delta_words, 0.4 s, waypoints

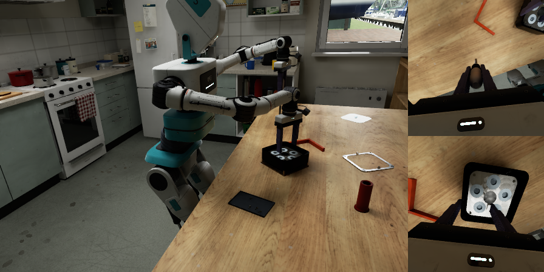R 364 581 1199, 0 100 0, -87 -1 -50, 84. L 408 392 1515, 0 100 0, -59 0 -81, 29. Base. Camera 650, -2 39 92, 100 5 0

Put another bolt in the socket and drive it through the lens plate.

R right 0 tipaway 0 close 4 L up 1 close 29 B500500500
